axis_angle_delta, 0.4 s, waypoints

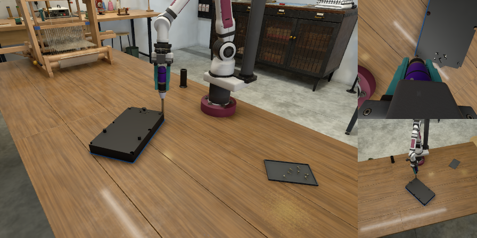R 275 -86 163, 16 14 -98, 66 -75 0, 34. Camera 803 615 538, -57 -64 -52, -75 66 1

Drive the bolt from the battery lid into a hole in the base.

position: -0.1 0.0 -0.5; rotation: -0.17 0.98 0.14 0.4; gripper: 2.4
